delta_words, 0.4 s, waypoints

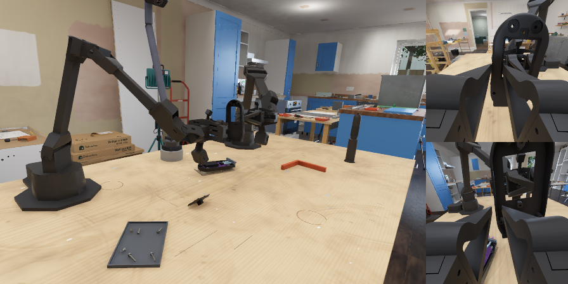R 45 139 856, 65 -2 76, 76 1 -65, 14. L 110 112 841, -65 2 -76, -76 9 65, 16. Camera 337, 1 23 97, 100 -4 0

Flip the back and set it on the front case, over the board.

R left 28 up 2 near 30 tipaway 0 open 7 L right 1 down 3 away 2 tipaway 1 close 5
